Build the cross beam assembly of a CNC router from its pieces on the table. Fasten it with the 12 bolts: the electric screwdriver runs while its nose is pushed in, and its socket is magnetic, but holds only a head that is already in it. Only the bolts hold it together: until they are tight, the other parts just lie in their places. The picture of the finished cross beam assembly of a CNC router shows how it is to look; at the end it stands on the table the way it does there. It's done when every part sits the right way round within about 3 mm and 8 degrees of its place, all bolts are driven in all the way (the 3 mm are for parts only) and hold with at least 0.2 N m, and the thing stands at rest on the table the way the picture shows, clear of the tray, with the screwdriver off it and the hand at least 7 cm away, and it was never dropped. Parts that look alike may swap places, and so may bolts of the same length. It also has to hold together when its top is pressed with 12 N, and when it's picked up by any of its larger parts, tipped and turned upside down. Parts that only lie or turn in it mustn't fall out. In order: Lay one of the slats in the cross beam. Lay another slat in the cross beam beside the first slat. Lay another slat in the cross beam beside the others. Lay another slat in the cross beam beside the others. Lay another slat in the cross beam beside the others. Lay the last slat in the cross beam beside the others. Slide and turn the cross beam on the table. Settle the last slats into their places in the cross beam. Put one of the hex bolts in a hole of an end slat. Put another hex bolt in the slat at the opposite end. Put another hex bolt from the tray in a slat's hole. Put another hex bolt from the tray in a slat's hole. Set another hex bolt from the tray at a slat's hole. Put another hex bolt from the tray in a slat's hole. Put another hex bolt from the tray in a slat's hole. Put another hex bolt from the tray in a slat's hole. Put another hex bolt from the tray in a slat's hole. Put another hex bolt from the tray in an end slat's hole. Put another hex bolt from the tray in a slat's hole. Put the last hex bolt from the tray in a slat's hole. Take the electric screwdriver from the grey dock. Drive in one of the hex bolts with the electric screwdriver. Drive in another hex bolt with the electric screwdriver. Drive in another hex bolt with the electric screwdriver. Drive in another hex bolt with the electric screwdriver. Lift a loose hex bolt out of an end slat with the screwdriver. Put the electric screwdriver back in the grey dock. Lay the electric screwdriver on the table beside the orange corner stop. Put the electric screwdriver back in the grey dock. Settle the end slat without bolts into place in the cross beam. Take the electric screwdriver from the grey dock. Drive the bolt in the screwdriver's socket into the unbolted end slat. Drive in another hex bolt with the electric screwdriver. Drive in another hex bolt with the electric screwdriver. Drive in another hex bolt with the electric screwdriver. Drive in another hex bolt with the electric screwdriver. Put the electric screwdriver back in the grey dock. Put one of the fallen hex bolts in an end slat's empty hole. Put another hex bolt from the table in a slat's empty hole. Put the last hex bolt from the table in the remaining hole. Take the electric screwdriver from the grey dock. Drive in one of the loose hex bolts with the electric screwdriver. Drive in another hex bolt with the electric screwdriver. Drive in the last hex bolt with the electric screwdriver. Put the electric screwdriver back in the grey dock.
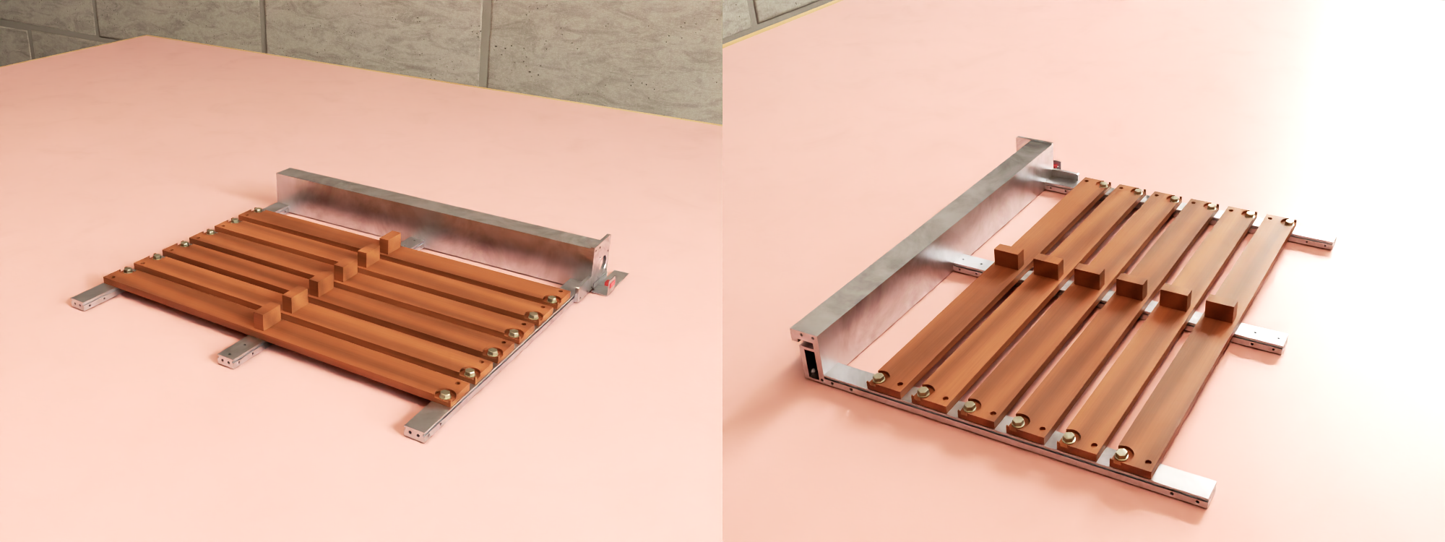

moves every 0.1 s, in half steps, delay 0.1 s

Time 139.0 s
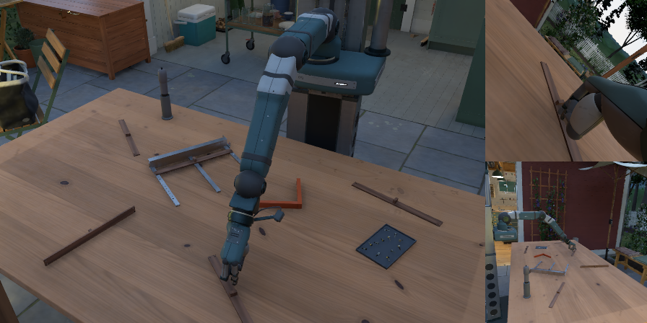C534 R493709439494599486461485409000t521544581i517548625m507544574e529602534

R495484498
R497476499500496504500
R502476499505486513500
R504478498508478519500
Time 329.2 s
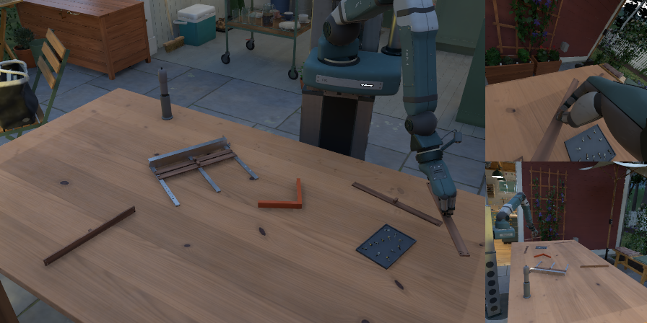C534 R633686475530595499495501400000t516537625i516555625m507545563e601558542

R594500561499478498500
R589500564499478498500
R587500564500478500500
R586500567502478499500
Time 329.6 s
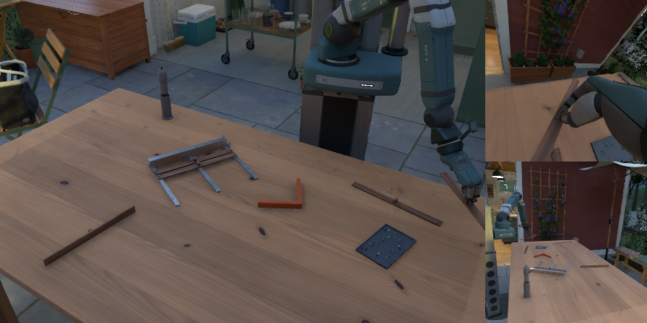C534 R652686488530595504511501401000t516537625i516555625m507545563e611557547

R582500572502480499500
R577498575500478500500
R573498577500478500500
R571500582500478500500
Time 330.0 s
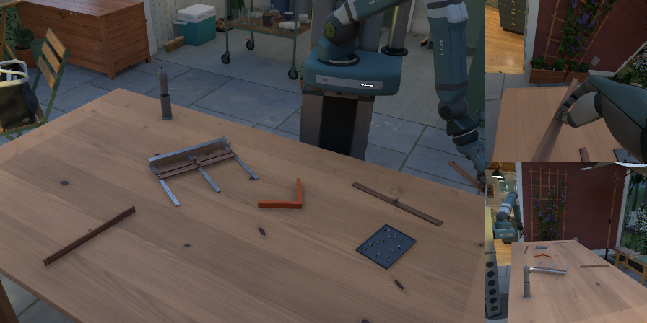C534 R669685503528596509528501404000t516538625i516555625m507545563e619556553

R566502585500478500500
R564502586502478499500
R559500589502480499500
R556498590502478499500
